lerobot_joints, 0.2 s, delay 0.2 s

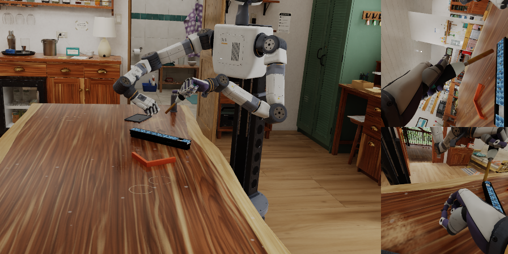R joints 62 33 -77 56 118 -95 -75, 493 -196 66, -50 -3 -87, -22 97 9, 0, tips 18 40 106, 20 53 107, 7 45 63, -10 43 56, -22 42 51. L joints 12 17 -32 121 -20 -46 -2, 583 93 214, 82 22 -53, -53 64 -55, 0, tips 66 -96 78, 21 -32 80, 6 -26 64, -11 -25 55, -27 -28 49. Torso joints 703. Base. Camera 1831 1252 574, -72 -64 -28, -67 74 5
{"right_j1.pos": 62.0, "right_j2.pos": 32.5, "right_j3.pos": -77.2, "right_j4.pos": 56.2, "right_j5.pos": 117.9, "right_j6.pos": -95.0, "right_j7.pos": -75.1, "right_grip.pos": 0, "right_thumb_x.pos": 18.1, "right_thumb_y.pos": 40.5, "right_thumb_z.pos": 105.6, "right_index_x.pos": 19.5, "right_index_y.pos": 53.2, "right_index_z.pos": 107.3, "right_middle_x.pos": 6.7, "right_middle_y.pos": 45.4, "right_middle_z.pos": 62.8, "right_ring_x.pos": -9.9, "right_ring_y.pos": 43.1, "right_ring_z.pos": 56.1, "right_little_x.pos": -22.0, "right_little_y.pos": 41.7, "right_little_z.pos": 51.1, "left_j1.pos": 12.0, "left_j2.pos": 17.4, "left_j3.pos": -31.9, "left_j4.pos": 121.0, "left_j5.pos": -20.1, "left_j6.pos": -45.5, "left_j7.pos": -2.4, "left_grip.pos": 0, "left_thumb_x.pos": 66.3, "left_thumb_y.pos": -95.7, "left_thumb_z.pos": 77.8, "left_index_x.pos": 20.7, "left_index_y.pos": -31.9, "left_index_z.pos": 80.1, "left_middle_x.pos": 5.6, "left_middle_y.pos": -26.5, "left_middle_z.pos": 64.3, "left_ring_x.pos": -11.5, "left_ring_y.pos": -24.8, "left_ring_z.pos": 55.3, "left_little_x.pos": -27.3, "left_little_y.pos": -27.6, "left_little_z.pos": 48.7, "t1.pos": 703.0, "forward.pos": 0.0, "left.pos": 0.0, "turn_left.pos": 0.0}

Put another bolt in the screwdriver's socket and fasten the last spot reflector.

{"right_j1.pos": 56.4, "right_j2.pos": 33.6, "right_j3.pos": -70.0, "right_j4.pos": 57.2, "right_j5.pos": 125.0, "right_j6.pos": -79.2, "right_j7.pos": -51.8, "right_grip.pos": 0, "right_thumb_x.pos": 18.2, "right_thumb_y.pos": 45.4, "right_thumb_z.pos": 102.7, "right_index_x.pos": 20.0, "right_index_y.pos": 48.6, "right_index_z.pos": 104.6, "right_middle_x.pos": 6.7, "right_middle_y.pos": 45.4, "right_middle_z.pos": 62.7, "right_ring_x.pos": -9.9, "right_ring_y.pos": 42.7, "right_ring_z.pos": 56.6, "right_little_x.pos": -21.5, "right_little_y.pos": 41.5, "right_little_z.pos": 52.0, "left_j1.pos": 11.7, "left_j2.pos": 16.9, "left_j3.pos": -32.0, "left_j4.pos": 120.4, "left_j5.pos": -20.6, "left_j6.pos": -45.0, "left_j7.pos": -2.1, "left_grip.pos": 0, "left_thumb_x.pos": 64.5, "left_thumb_y.pos": -95.2, "left_thumb_z.pos": 80.0, "left_index_x.pos": 21.0, "left_index_y.pos": -31.2, "left_index_z.pos": 74.6, "left_middle_x.pos": 5.2, "left_middle_y.pos": -30.1, "left_middle_z.pos": 60.9, "left_ring_x.pos": -11.6, "left_ring_y.pos": -27.2, "left_ring_z.pos": 51.6, "left_little_x.pos": -27.2, "left_little_y.pos": -27.6, "left_little_z.pos": 47.9, "t1.pos": 703.1, "forward.pos": 0.0, "left.pos": 0.0, "turn_left.pos": 0.0}
